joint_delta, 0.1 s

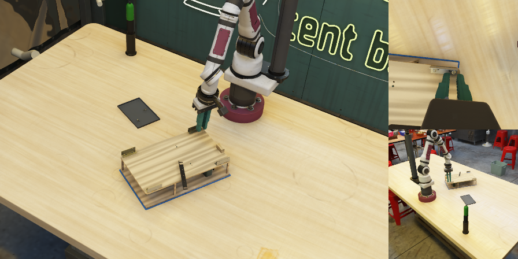R joints -1 19 133 -22 38 119, 264 -22 89, -8 -12 -99, -89 45 2, 12. Camera 1498 624 1301, -66 -36 -66, -52 85 5

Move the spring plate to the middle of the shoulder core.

R497494498501511496500
